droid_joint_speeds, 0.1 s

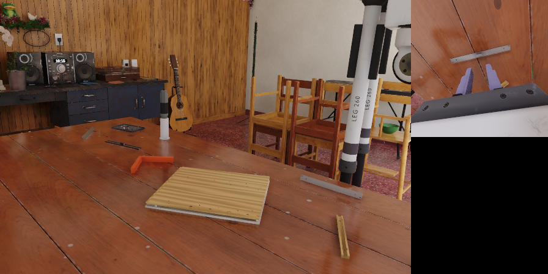R joints -72 96 104 124 -87 -75 -118, 627 82 104, 0 0 -100, 92 -40 0, 30. Torso joints 674. Base. Camera 1351 2 439, -82 -50 -27, -53 85 2

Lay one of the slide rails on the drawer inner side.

[-0.01, 0.01, -0.01, 0.01, 0.00, 0.00, -0.01, 0.73, 0.000, 0.017, 0.036, -0.01]
